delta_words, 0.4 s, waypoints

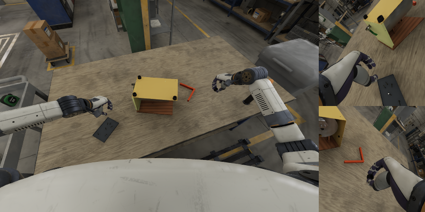R 350 541 463, 0 100 0, -35 0 94, 14, tips 15 33 124, 23 60 125, 6 63 125, -10 43 56, -22 42 51. L -301 578 331, 0 100 0, -34 0 -94, 26, tips 15 -26 124, 24 -67 126, 7 -67 125, -10 -40 66, -21 -39 59. Base. Head 0 58. Camera 719, 0 85 53, 100 0 0

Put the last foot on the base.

R left 138 up 70 away 31 tipaway 0 close 14t500512496i499495498m500493497r500500500l500500500 L right 0 tipaway 0 close 1t500499500i499500500r500500500l500500500 B500500500
